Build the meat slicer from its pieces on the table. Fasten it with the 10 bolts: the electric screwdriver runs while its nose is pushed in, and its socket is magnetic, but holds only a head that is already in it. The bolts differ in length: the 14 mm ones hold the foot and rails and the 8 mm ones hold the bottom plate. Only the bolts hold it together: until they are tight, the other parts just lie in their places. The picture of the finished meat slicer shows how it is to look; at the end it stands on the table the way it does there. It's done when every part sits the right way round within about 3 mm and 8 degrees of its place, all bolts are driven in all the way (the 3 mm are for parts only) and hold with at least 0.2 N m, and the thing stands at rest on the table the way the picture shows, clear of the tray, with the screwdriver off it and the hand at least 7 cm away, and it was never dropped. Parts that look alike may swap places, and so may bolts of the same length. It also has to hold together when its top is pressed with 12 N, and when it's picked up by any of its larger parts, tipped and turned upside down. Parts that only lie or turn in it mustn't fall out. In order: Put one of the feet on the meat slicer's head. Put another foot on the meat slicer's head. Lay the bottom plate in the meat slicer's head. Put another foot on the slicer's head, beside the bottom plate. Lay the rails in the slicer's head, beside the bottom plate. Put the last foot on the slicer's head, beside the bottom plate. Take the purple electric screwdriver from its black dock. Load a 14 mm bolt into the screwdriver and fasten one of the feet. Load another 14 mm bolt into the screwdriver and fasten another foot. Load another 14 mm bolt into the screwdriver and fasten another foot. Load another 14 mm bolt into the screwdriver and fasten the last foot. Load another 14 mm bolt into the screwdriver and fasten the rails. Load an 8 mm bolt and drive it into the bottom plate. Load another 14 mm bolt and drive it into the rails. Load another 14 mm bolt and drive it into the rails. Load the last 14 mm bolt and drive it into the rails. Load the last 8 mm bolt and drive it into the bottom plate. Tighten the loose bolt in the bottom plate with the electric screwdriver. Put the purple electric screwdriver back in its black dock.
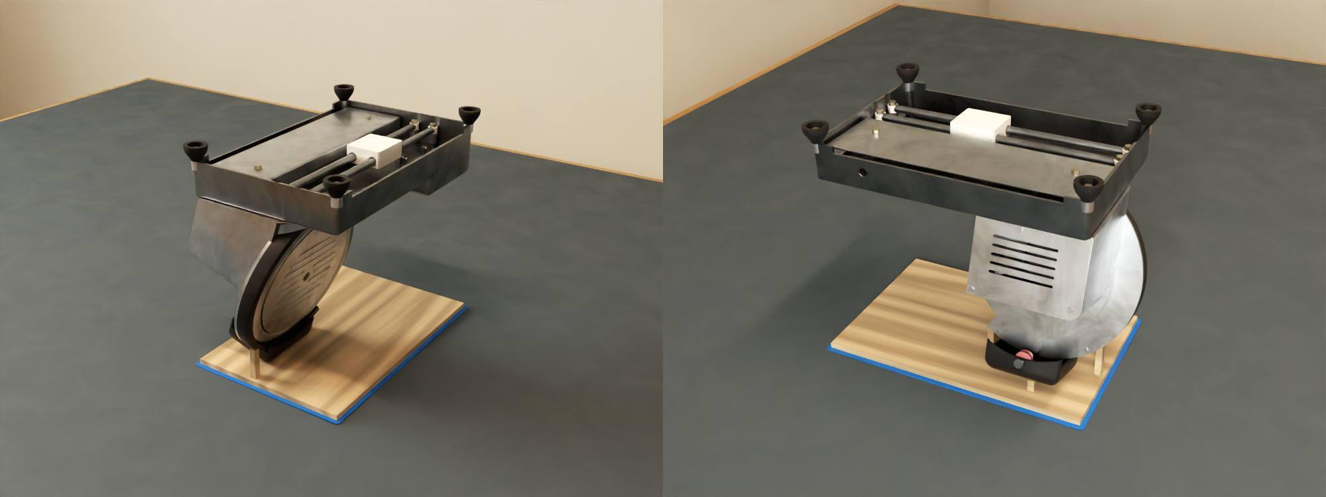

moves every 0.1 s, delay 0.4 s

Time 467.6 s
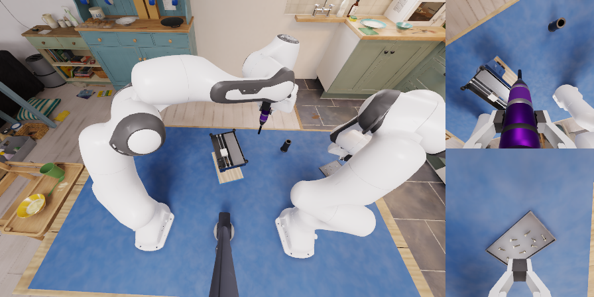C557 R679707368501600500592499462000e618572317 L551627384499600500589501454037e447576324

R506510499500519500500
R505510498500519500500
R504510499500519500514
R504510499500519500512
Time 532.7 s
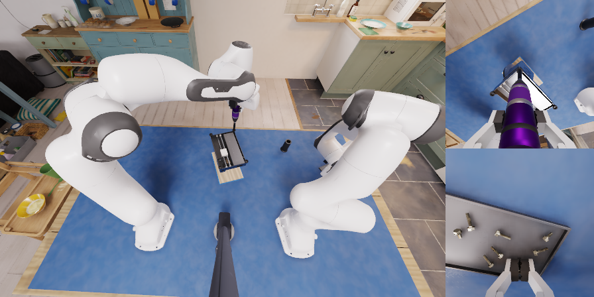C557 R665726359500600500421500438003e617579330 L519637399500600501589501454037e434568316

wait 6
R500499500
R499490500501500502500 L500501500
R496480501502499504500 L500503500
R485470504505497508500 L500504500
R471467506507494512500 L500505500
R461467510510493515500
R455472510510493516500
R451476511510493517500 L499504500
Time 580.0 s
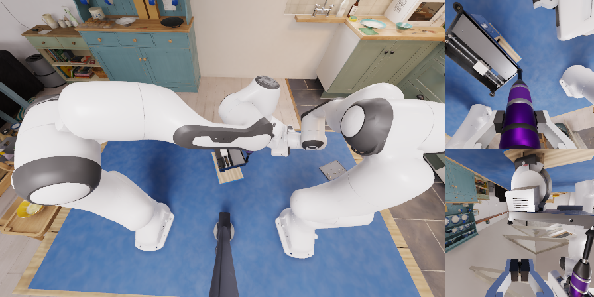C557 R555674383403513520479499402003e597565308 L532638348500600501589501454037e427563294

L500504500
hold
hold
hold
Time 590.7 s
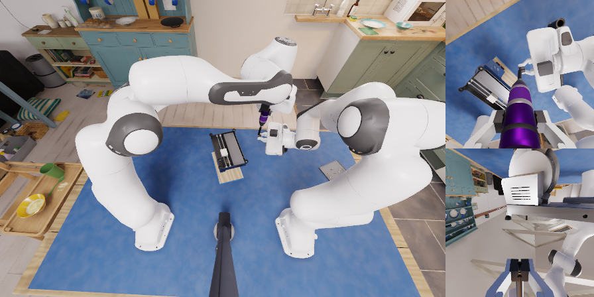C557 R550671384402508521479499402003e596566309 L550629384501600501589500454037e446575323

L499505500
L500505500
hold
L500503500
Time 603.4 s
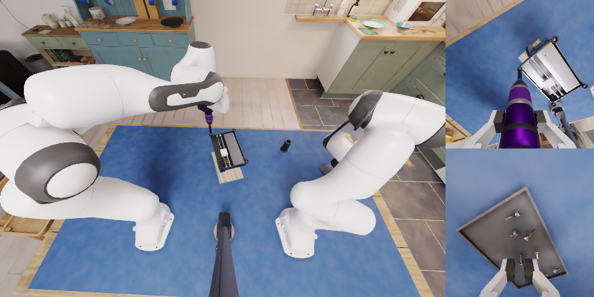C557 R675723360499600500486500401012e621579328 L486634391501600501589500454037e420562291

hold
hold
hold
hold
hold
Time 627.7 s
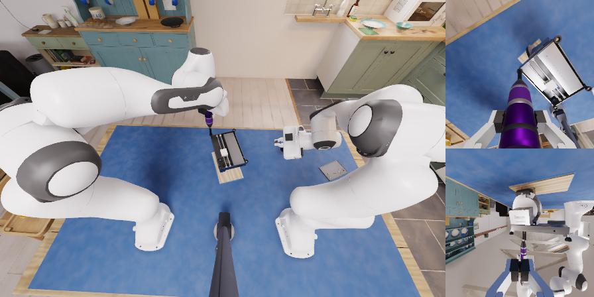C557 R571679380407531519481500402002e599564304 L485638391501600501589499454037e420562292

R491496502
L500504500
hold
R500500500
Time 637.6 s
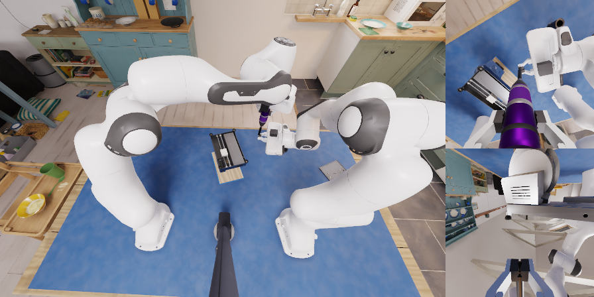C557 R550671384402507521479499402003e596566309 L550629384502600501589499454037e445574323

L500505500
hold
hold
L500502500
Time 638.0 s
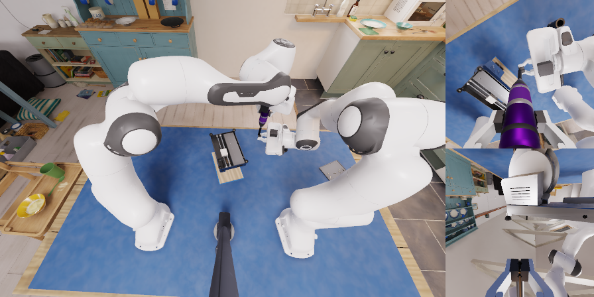C557 R550672384402507521479499402003e596566310 L550630384502600501589499454037e445574323

L500500500
L500499500
L500499500
R500499500
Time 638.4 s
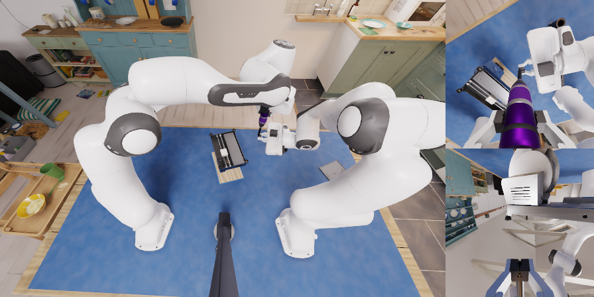C557 R550672384402507521479499402003e596566310 L550630384502600501589499454037e445574323

hold
hold
hold
hold
Le502499496
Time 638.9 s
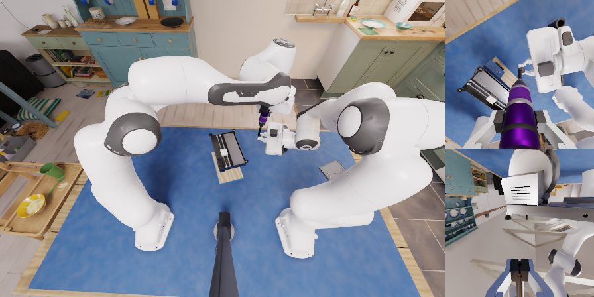C557 R550671384402507521479499402002e596566309 L550630384502600501589499454037e445574323

hold
hold
hold
hold
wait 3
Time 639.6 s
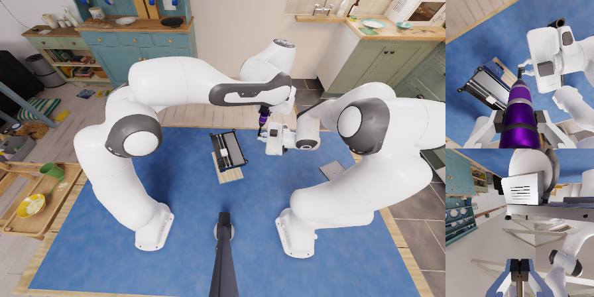C557 R550671384402507521479499402002e596566309 L550630384502600501589499454037e446574322

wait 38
R500500500500500500519
hold
hold
hold
R504500499 L499494499
R513500497500500499500 L496483496
R526502495500499496500 L489475490
R538505492500498491500 L476474479
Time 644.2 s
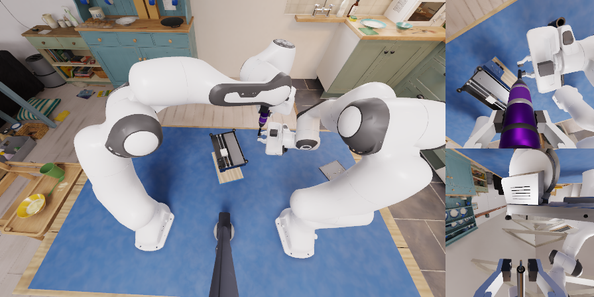C557 R550671384402507521479499402021e596566309 L550630384501600501589499454037e446574322

R547509489499497486478 L465481469
R551512488499497482500 L459487464
R553516487499497481500 L458493463
R554517487499497481500 L457496464
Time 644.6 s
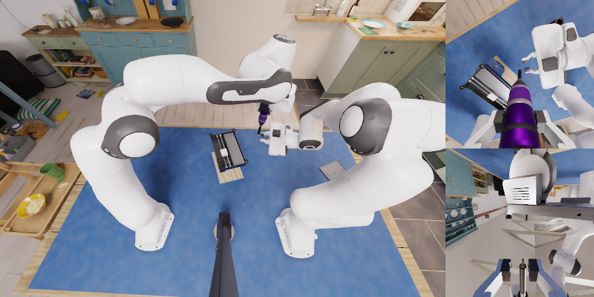C557 R555672383403509520479500402021e597565308 L548625382502600501589499454037e444572320

R554518487499496481500 L457498463500500502500
R553518488499496480500 L457500463
R553519487499497480500 L458502463
R554519487499497480500 L458504463499500501500
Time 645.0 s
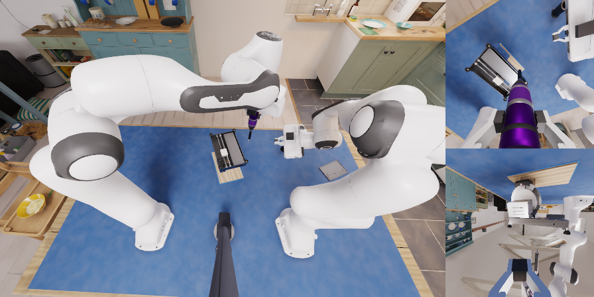C557 R576676378406531517483503401000e600564302 L532620368502600501589498454037e430564302

R554519487499496480500 L460510465
R554519487499496480500 L465521470
R554519487499497480500 L474528478
R554519487499497480500 L486527488
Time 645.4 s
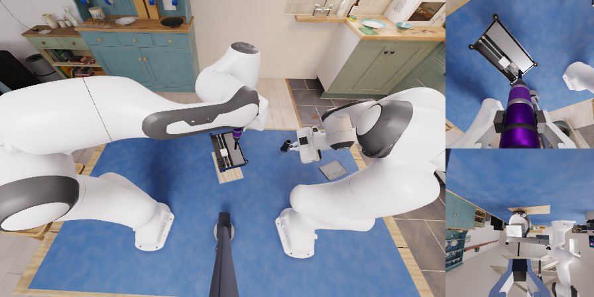C557 R598684372417555512489505401000e602563299 L515620353501600502589499454037e417563282

R554519487499497480500 L495520496
R554519487499497480500 L500510499500500501500
R554520487499497480500
R554521488499497480500 L500499500
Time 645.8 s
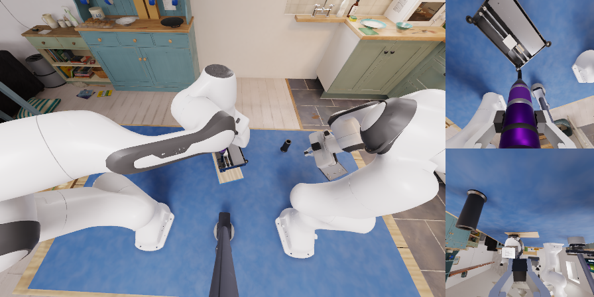C557 R620691367434575508496506400000e605564299 L500628341501600501589499454037e405567267

R553523487499497480514
R552525488499497480512
R549528488499497480500
R544534490499497481500
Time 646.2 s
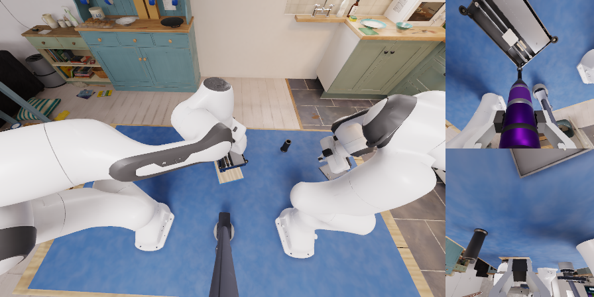C557 R643699361456590504502506400000e608565303 L499634339500600501589500454037e405567266

R534536492499497483500
R520533495499498487500
R508524498500499492500
R502513500
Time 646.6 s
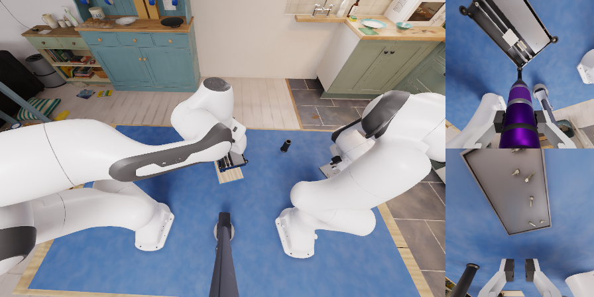C557 R664709356481598502507503400012e614569311 L499634339500600501589500454037e405567266

hold
hold
hold
hold
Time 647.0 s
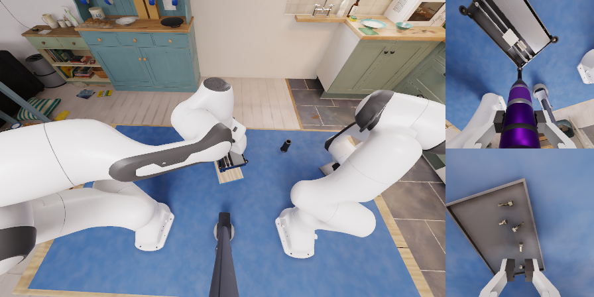C557 R673722354498600500511501401012e622577323 L499634339500600501589500454037e405567266

hold
hold
hold
hold
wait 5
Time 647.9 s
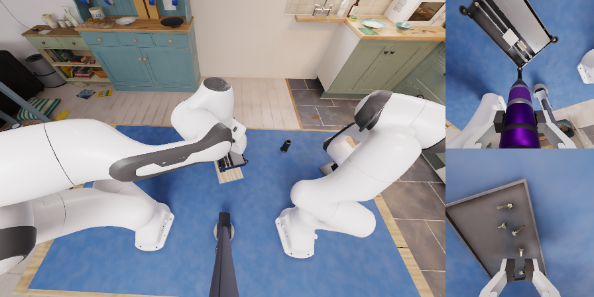C557 R673723354499600501511501401012e622577324 L499634339500600501589500454037e405567266

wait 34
R500502499499499500500
R500503498499498500500 L499500501499500499500
R499504498 L499501501
R500504499500499499500 L499501500
R500505500 L500501499
R500505500500500500500 L500502500
hold
R500502500
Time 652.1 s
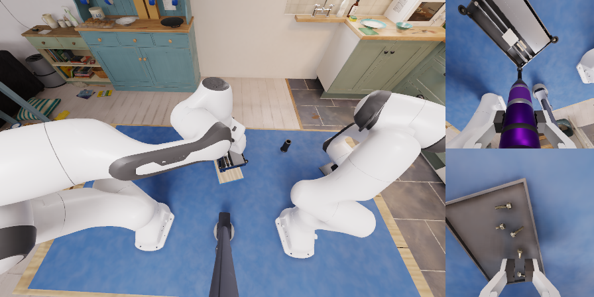C557 R673724353499600500512500401012e623578324 L499634340501600500589499454037e404567266

hold
hold
R500500500
hold
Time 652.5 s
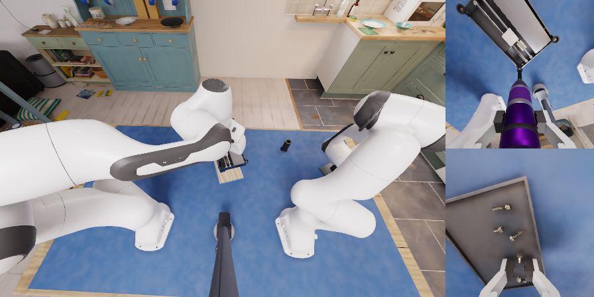C557 R673726353500600500513500401012e624579326 L499635340501600500589499454037e404567266

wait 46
R500500500500500500494 L501500499
L501501498501500501500
L501502498
L500502499
L500502500
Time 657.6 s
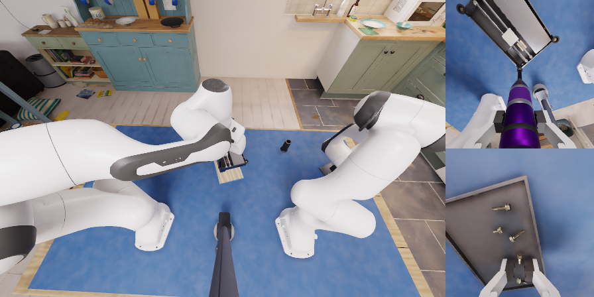C557 R673726353500600500513500401012e624579326 L499635340501600500589499454037e404567266

L500501500
L500501500
hold
hold
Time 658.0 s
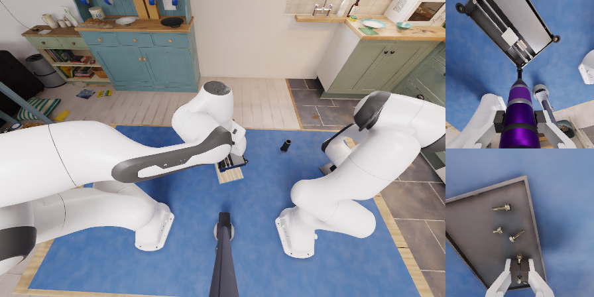C557 R673726353500600500513500401003e624579326 L499637339500600501589500454037e405567266

hold
hold
hold
hold
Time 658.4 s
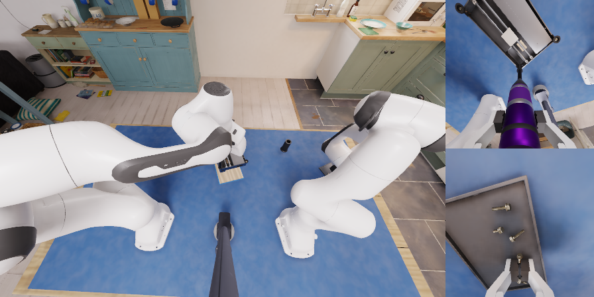C557 R673726353500600500513500401003e624579326 L499637339500600501589500454037e405567266

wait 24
R500496500 L500501500
R500489500500499501500 L500502500500500500500
R497482501502495502500 L500504500
R493480502503490505500 L500505500
R487480503504487506500
R483481504504486507500
R480482505504485508500
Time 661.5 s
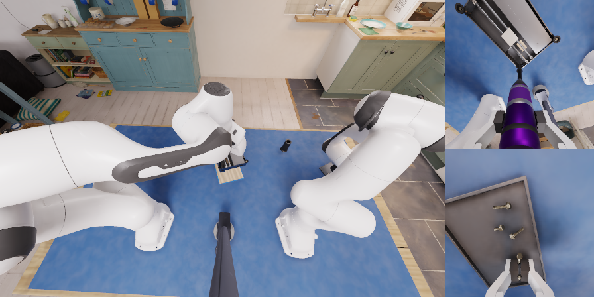C557 R673724353499600500513500401003e623578325 L499637339500600501589500454037e405567266

R478485505504485508500
R476486505505486508500 L499504500
R476487506506486507500
R476488506507486507500
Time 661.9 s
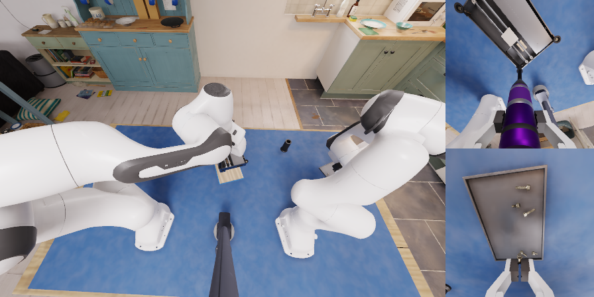C557 R668716355492600504530507405003e619572316 L499638339500600501589500454037e405567266

R475489506507486507500
R476490506507486507500
R475490506507485507500
R474491506507486507500 L500503500
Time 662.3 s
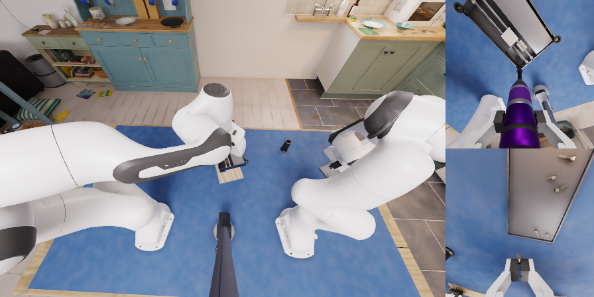C557 R659710357480598508548517414003e615568309 L499638339501600501589500454037e405567266

R475490506508487506500
R475491506509487506500 L500504500
R475491506510486506500
R474492506509487506500
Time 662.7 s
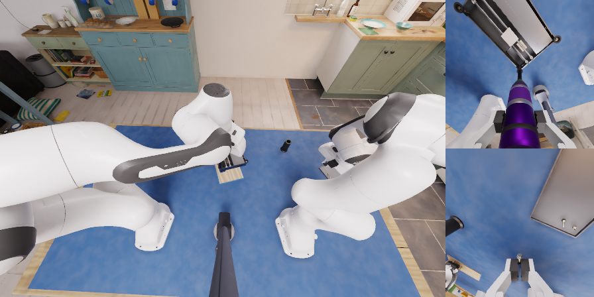C557 R649706359469594513563530428003e610566305 L499638339501600501589500454037e405567266

R474491506509487505500
R474491506510487505500
R475491506511488505500
R475491506511488505500
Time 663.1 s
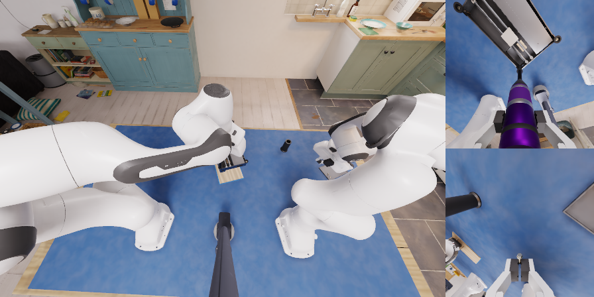C557 R638702362458589517572544447003e607564301 L499638339500600501589500454037e405567266

R475492506511488505500 L500504500
R475492506512488505500
R475491506512489505500
R474491506512489505500
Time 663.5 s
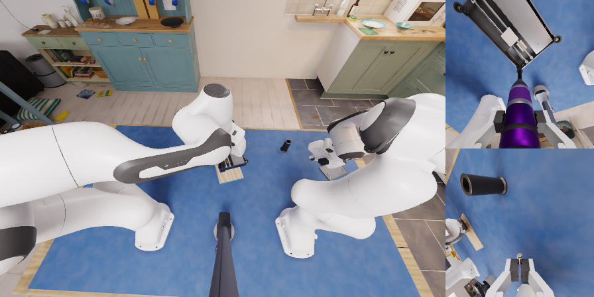C557 R627698364449583521577555468003e604563298 L499638339500600501589500454037e405567266

R475491506513490504500
R475491506513490504500
R475491506513490504500
R474492506513490504500 L500504500
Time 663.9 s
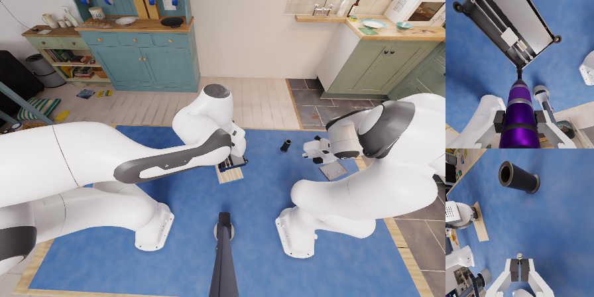C557 R617695367439576525577564492003e601563297 L499638339500600501589500454037e405567266

R475491506514490504500
R475491506514491504500
R475491506515492504500
R475491506515492504500
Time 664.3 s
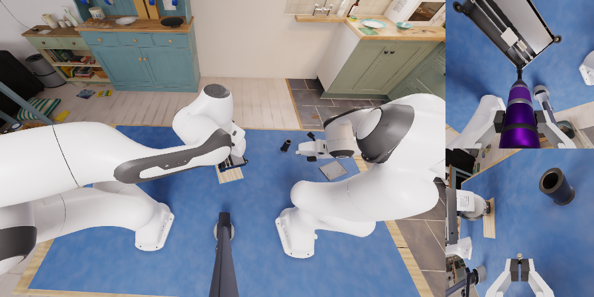C557 R606691369431567528572567516003e599563295 L499638339500600501589500454037e405567266

R475491506515493503500
R475491506515493503500
R475491506515493503500
R475492506515493504500 L500504500
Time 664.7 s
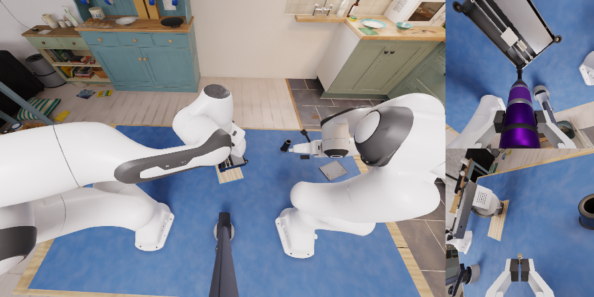C557 R595687372424557531565565539003e598562294 L499639339500600501589500454037e405567266

R475492506515494503500
R475491506516495503500
R475490506516495503500
R476492506516495503500
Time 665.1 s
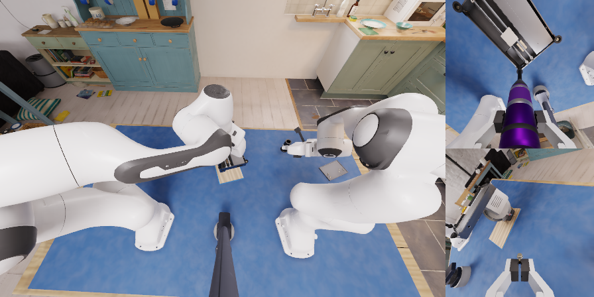C557 R585684375418547534557557559003e597562294 L499639339500600501589500454037e405567266

R475492506516495503500
R476491506516496503500
R475491506517496503500
R475492507517497503500
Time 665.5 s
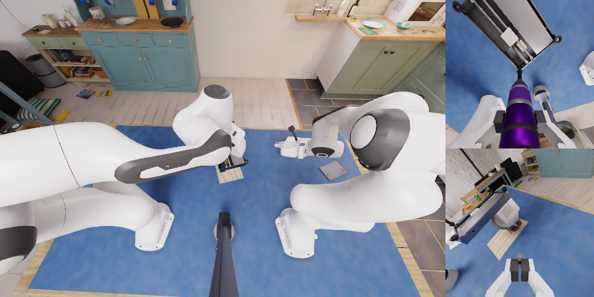C557 R574680377414536536549543575003e596563296 L499639339500600501589500454037e405567266

R475492507516498503500
R477492507515498503500
R479493506515498502500
R483494505511498502500 L500501500
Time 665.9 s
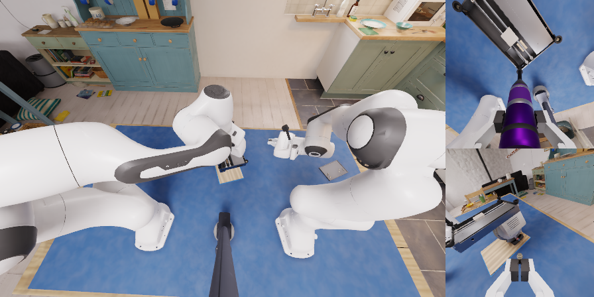C557 R564676380410523537542525587003e596563299 L499639339500600501589500455037e405567266

R488494504506499501500 L500498499
R493495503503500501500 L500498500
hold
R500500500500500500500 L500500500
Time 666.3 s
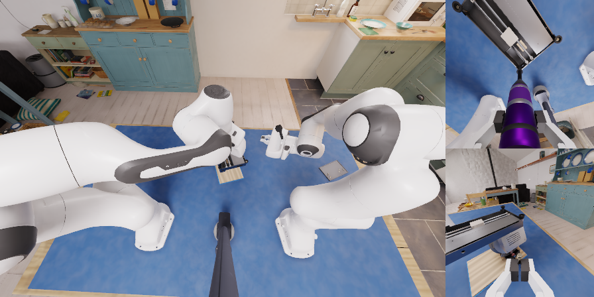C557 R554673383408512538539506592003e595564303 L499639339500600501589500454037e405567266

hold
hold
Le504501496
hold
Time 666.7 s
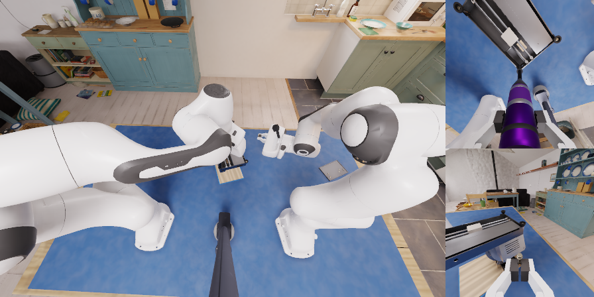C557 R550671384408508538538500593003e594564303 L499638339500600501589500454037e405567266

hold
hold
hold
hold
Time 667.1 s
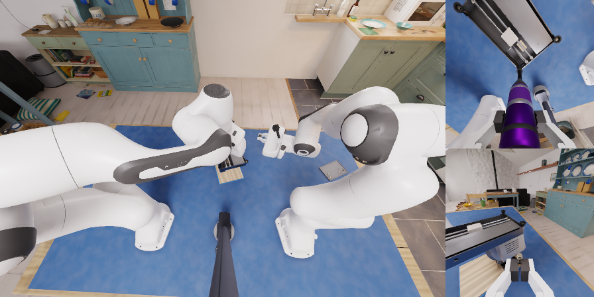C557 R550671384408508538538500593003e594564303 L499638339500600501589500454037e405567266

hold
hold
hold
hold
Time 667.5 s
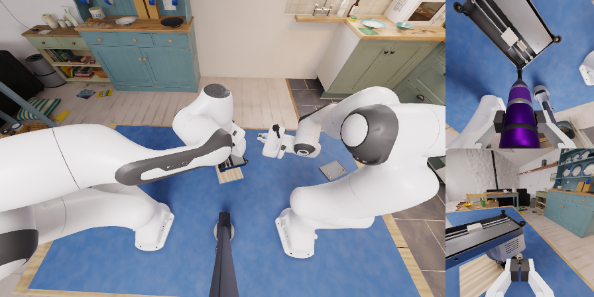C557 R550671384408508538538500593003e594564303 L499638339500600501589500454037e406567265

hold
hold
hold
hold
